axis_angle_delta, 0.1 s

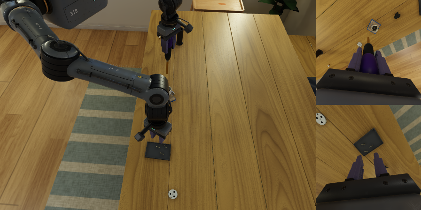R 626 -226 145, 0 2 -100, -100 -2 0, 30. L 456 94 304, 0 0 -100, -17 -98 0, 34. Base. Camera 851 -545 918, -33 47 -81, 82 58 0

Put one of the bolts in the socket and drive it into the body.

right position: 1.1 -0.1 -1.1; rotation: -0.27 0.05 -0.96 5.2
left position: 0.0 0.0 0.1; gripper: 0.0
base: 0.0 0.0 0.0
